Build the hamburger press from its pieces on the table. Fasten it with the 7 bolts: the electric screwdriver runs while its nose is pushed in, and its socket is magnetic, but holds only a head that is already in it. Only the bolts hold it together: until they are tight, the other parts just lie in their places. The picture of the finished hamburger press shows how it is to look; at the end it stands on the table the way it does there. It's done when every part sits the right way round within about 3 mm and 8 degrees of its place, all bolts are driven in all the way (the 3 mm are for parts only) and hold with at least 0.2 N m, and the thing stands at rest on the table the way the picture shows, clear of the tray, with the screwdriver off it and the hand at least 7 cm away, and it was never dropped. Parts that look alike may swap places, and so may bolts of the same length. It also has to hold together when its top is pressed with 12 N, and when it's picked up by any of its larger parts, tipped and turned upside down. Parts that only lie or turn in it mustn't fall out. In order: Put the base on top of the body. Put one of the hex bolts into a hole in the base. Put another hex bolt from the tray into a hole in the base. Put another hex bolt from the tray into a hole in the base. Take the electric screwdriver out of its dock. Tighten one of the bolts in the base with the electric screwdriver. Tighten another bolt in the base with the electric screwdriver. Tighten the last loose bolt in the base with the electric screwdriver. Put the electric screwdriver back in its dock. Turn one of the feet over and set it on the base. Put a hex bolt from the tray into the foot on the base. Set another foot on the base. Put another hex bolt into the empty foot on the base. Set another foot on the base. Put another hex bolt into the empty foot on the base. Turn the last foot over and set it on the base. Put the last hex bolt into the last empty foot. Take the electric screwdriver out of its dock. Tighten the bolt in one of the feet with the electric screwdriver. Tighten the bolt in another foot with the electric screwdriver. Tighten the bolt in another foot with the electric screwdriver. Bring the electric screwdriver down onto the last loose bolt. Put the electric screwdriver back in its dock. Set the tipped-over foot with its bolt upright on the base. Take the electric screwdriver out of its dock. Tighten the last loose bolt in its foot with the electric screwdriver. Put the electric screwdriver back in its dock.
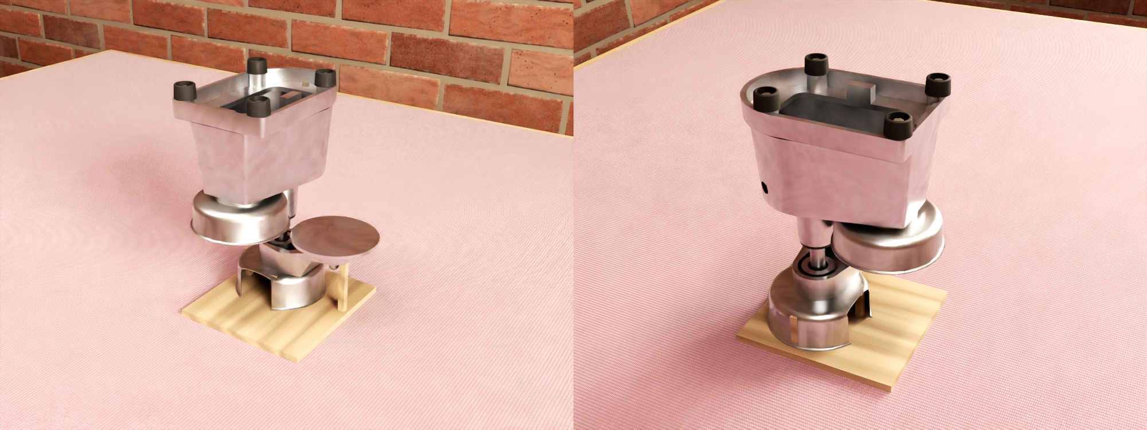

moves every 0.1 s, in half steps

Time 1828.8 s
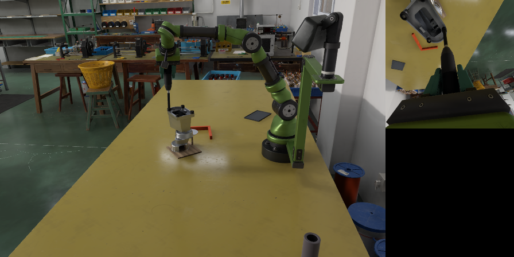C523 R472576575491585552401496489037e554540545

hold
hold
hold
hold
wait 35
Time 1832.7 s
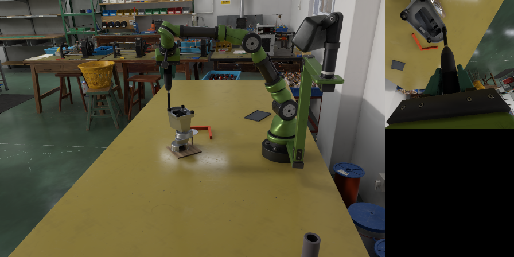C523 R472576575491585552401496489037e554540545

hold
hold
hold
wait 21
R499506498502500499500
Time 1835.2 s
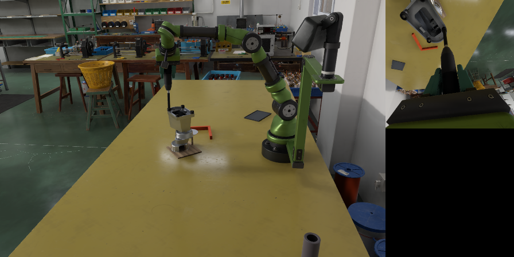C523 R472576575491585552401496489037e554540545

R497504497506500498500
R497504493507500497500
R497502493507500497500
R497502493507500497500
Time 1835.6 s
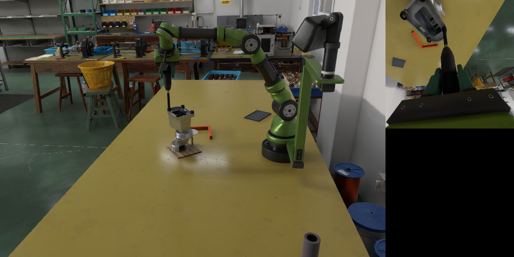C523 R472575573492583555401498489037e553540544

R497504493506500498500
R498504494504500499500
hold
hold
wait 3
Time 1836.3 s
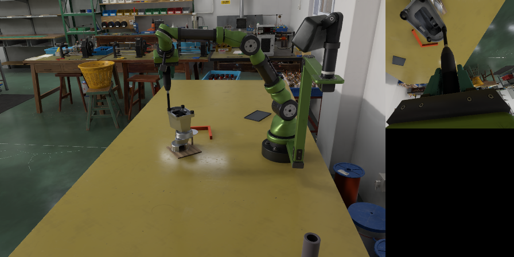C523 R471575572493581558401499489037e552541543

Re497502490
hold
R499504498502500499500
hold
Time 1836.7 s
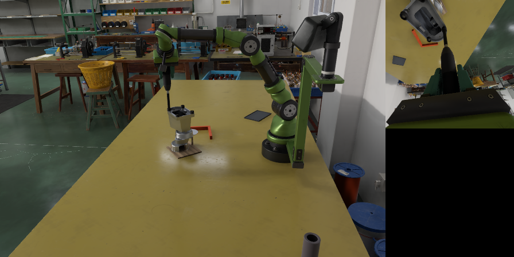C523 R471575572493581558401500489037e552541542

hold
hold
hold
hold
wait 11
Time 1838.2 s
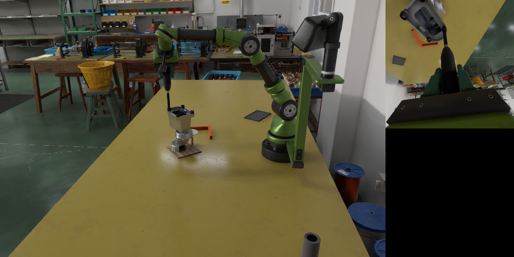C523 R471575572493581558401500489037e552541542

hold
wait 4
R498508501
R498510501
R500510500
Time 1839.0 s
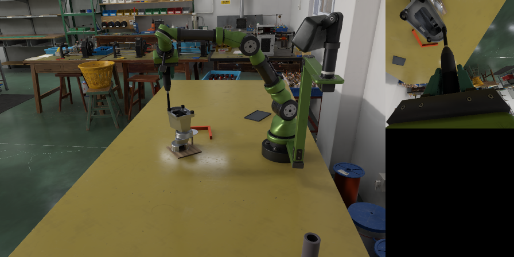C523 R471576572493581558401500489037e552541542

hold
R500510500
hold
hold
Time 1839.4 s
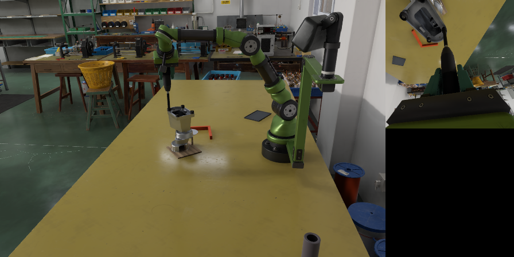C523 R471576572493581558401500489037e552541542

R498510501
R498512501
hold
R500510500
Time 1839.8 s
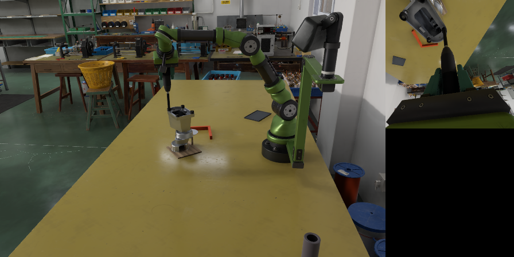C523 R471576572493581558401500489037e552541542

R500510500
hold
R500512500
hold
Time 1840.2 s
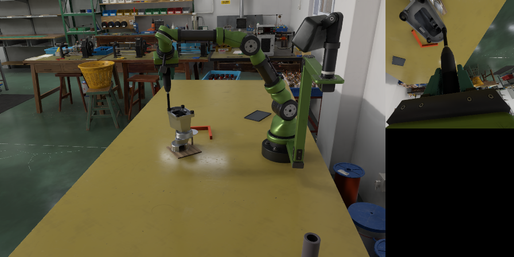C523 R471576572493581558401499488037e552541542

hold
R498510501
hold
hold
